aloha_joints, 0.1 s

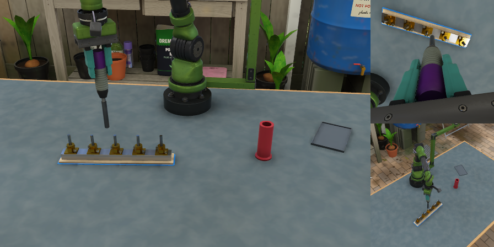R joints 28 13 2 86 -30 97 93, 363 -180 273, 0 1 -100, 52 -85 -1, 32. Camera 1293 145 668, -86 -10 -50, -11 99 -1
[0.496, 0.225, 0.039, 1.504, -0.519, 1.700, 1.618, 0.34]

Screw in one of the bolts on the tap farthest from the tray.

[0.546, 0.306, -0.034, 1.422, -0.503, 1.697, 1.766, 0.00]
